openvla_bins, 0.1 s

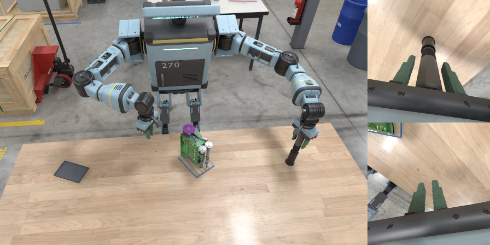R -165 59 1325, 2 69 72, -50 63 -60, 15. L 559 94 1328, 0 70 72, -44 -64 63, 52. Base. Camera 1191, 0 -69 -72

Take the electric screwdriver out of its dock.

111 134 129 128 142 143 34 128 128 128 128 128 128 122 128 128 128
